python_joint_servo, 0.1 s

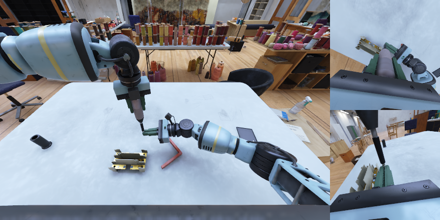R joints 73 21 -78 80 140 -32 90, 486 100 124, 0 98 -18, 100 0 0, 3. L joints 131 28 -102 98 -73 86 -94, 487 109 297, 0 0 -100, 32 -95 0, 36. Torso joints 447. Base. Head 0 45. Camera 172 0 602, 71 0 -71, 0 -100 0
right.servo_j([1.275, 0.372, -1.364, 1.399, 2.441, -0.550, 1.562])
right.gripper.move(0.003)
left.servo_j([2.291, 0.484, -1.772, 1.706, -1.282, 1.495, -1.634])
left.gripper.move(0.036)
torso.move(0.447)
base.move(0.000, 0.000, 0.000)
head.move(-0.001, 0.787)

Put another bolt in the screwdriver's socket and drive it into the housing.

right.servo_j([1.287, 0.380, -1.369, 1.418, 2.437, -0.541, 1.581])
right.gripper.move(0.000)
left.servo_j([2.293, 0.484, -1.771, 1.707, -1.280, 1.497, -1.633])
left.gripper.move(0.000)
head.move(-0.002, 0.787)
